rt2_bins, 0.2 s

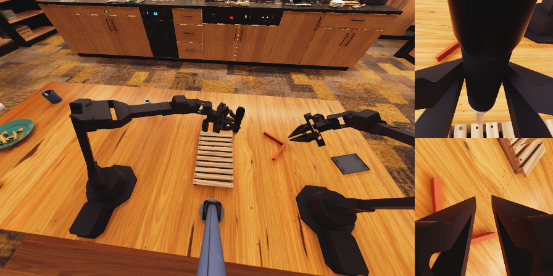R 326 -335 146, -3 73 -68, 48 61 63, 14. L 328 -81 201, -5 -91 -41, -100 6 0, 29. Camera -87 8 659, 58 6 -81, 11 -99 0

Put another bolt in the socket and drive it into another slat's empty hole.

0 133 93 122 99 101 143 201 129 129 126 128 128 128 163
